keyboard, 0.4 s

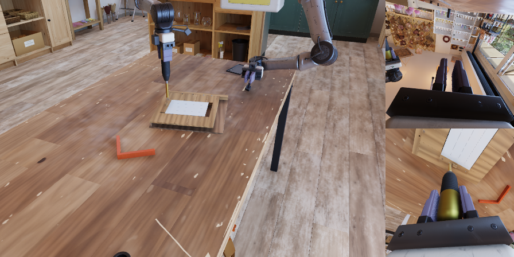R -115 402 1257, 1 100 0, 48 0 -88, 36. L 262 544 1374, -38 5 -92, 93 0 -38, 13. Base. Camera 650, 0 51 86, 100 0 0

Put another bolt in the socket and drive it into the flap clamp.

R> a3 f12 x35
